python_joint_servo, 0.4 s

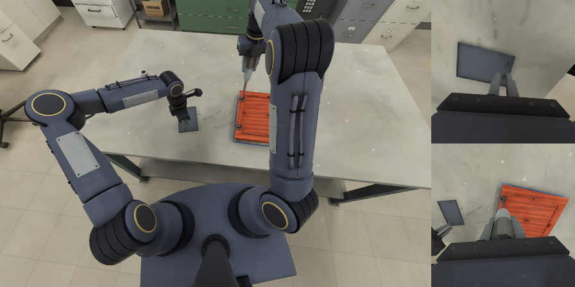R joints -24 45 -41 59 8 81 -7, 588 -236 232, 0 0 -100, -1 -100 0, 34. L joints 18 64 57 93 -69 72 -20, 490 54 58, 0 -8 -100, -99 -14 1, 12. Torso joints 454. Base. Camera 37 -10 688, 45 -7 -89, -16 -99 0
right.servo_j([-0.419, 0.786, -0.722, 1.027, 0.143, 1.421, -0.131])
right.gripper.move(0.034)
left.servo_j([0.317, 1.109, 0.987, 1.622, -1.203, 1.260, -0.350])
left.gripper.move(0.012)
torso.move(0.454)
base.move(0.000, 0.000, 0.000)

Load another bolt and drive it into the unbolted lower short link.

right.servo_j([-0.418, 0.786, -0.722, 1.025, 0.143, 1.422, -0.131])
right.gripper.move(0.001)
left.servo_j([0.291, 1.134, 0.931, 1.635, -1.265, 1.274, -0.476])
left.gripper.move(0.006)
